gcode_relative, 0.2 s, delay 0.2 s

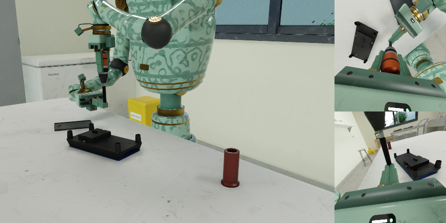R 354 13 106, 0 100 -7, 100 0 0, 2. L 354 22 245, 0 1 -100, -87 -49 0, 36. Base. Camera 968 1070 395, -64 -72 -25, -75 66 0

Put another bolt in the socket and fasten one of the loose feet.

T1 G91 G1 X0.3 Y-0.3 Z-0.9 A-0.1 B0.1 C0.0 S15.8
T2 G91 G1 X0.0 Y0.0 Z0.0 A0.0 B0.0 C0.0 S26.7
